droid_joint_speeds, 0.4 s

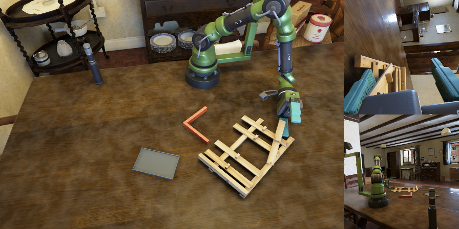R joints -48 46 6 117 -135 94 43, 417 217 842, 93 -32 -18, 18 -3 98, 94. Camera 884 -242 1508, -66 6 -74, 14 99 -4

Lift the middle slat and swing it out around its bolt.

[-0.03, 0.05, -0.02, -0.01, -0.03, 0.05, 0.04, 0.00]
